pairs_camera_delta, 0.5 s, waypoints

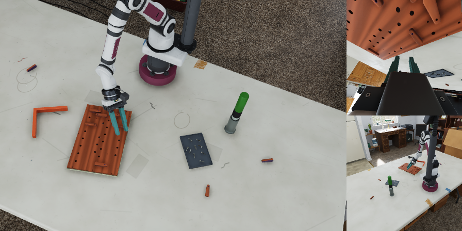R -200 55 1394, 18 90 40, 77 -38 52, 27. Camera 1255, 11 -57 -82

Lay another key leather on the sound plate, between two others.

position x=+72 y=+57 z=-31 rotation rx=-0.6 ry=-26.6 rz=-25.6
